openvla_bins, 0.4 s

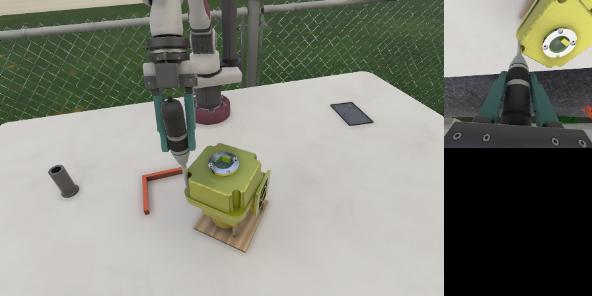R -77 -7 443, 5 96 27, 100 -5 -2, 36. Camera 561, -4 -76 -65

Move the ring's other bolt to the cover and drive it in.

130 128 127 128 128 128 0
